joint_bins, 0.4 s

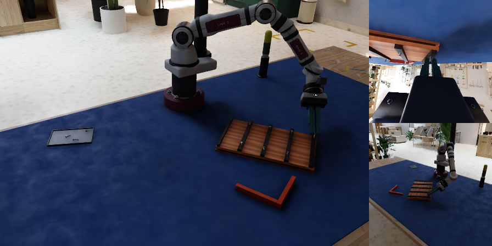R joints -48 65 76 -88 73 -65, 476 232 47, 63 -52 -58, 65 76 1, 6. Camera 1036 -634 653, -72 44 -53, 52 85 1

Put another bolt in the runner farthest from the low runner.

128 130 126 128 128 129 1
